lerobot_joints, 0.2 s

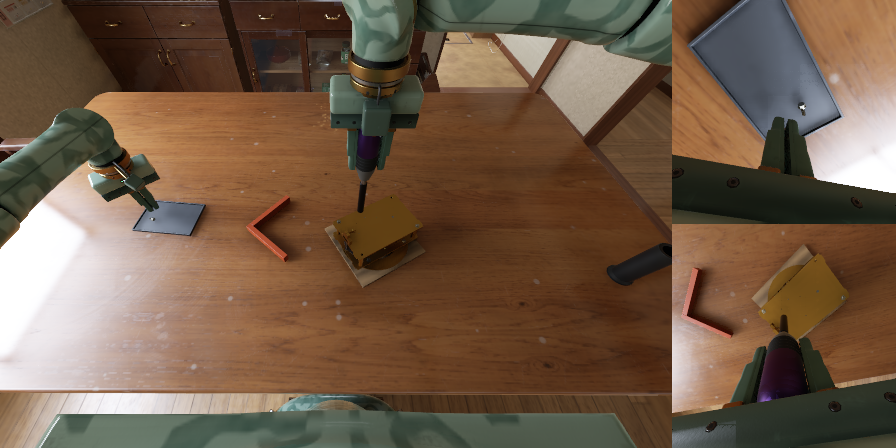R joints 116 19 -97 94 -108 105 -139, 486 -49 253, 0 0 -100, 0 -100 0, 34. L joints 68 47 -57 56 99 -102 -105, 576 459 31, 0 0 -100, -63 78 0, 3. Torso joints 271. Base. Head 0 55. Camera 167 0 534, 57 0 -82, 0 -100 0
{"right_j1.pos": 116.5, "right_j2.pos": 19.4, "right_j3.pos": -97.5, "right_j4.pos": 94.4, "right_j5.pos": -108.4, "right_j6.pos": 105.4, "right_j7.pos": -139.4, "right_grip.pos": 31, "left_j1.pos": 67.9, "left_j2.pos": 46.8, "left_j3.pos": -56.9, "left_j4.pos": 56.2, "left_j5.pos": 99.2, "left_j6.pos": -102.1, "left_j7.pos": -105.1, "left_grip.pos": 2, "t1.pos": 270.8, "forward.pos": 0.0, "left.pos": 0.0, "turn_left.pos": 0.0, "pan.pos": -0.1, "tilt.pos": 55.0}

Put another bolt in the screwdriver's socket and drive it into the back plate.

{"right_j1.pos": 115.6, "right_j2.pos": 13.2, "right_j3.pos": -95.5, "right_j4.pos": 89.1, "right_j5.pos": -109.3, "right_j6.pos": 107.0, "right_j7.pos": -138.8, "right_grip.pos": 0, "left_j1.pos": 68.0, "left_j2.pos": 46.6, "left_j3.pos": -56.9, "left_j4.pos": 56.0, "left_j5.pos": 99.2, "left_j6.pos": -102.2, "left_j7.pos": -105.1, "left_grip.pos": 0, "t1.pos": 272.2, "forward.pos": 0.0, "left.pos": 0.0, "turn_left.pos": 0.0, "pan.pos": 0.0, "tilt.pos": 55.0}
